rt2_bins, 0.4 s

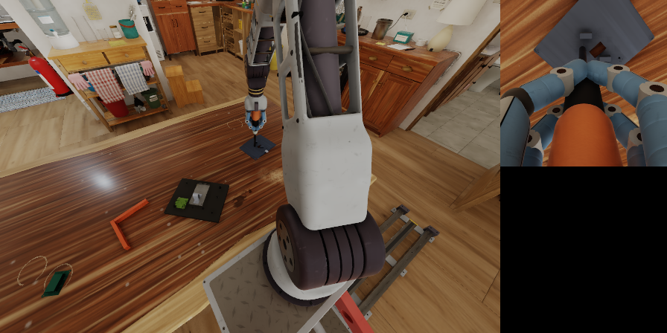R 798 -235 902, -2 0 -100, -52 -85 1, 0, tips 20 -3 145, 18 9 146, -18 6 145, -18 -6 146. Base. Head -34 50. Camera 277 147 1374, 53 -36 -77, -56 -83 0

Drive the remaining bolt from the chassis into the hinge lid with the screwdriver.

0 118 123 127 137 112 128 255 128 128 128 128 128 128 128 128 128 128 128 128 128 128 128 128 128
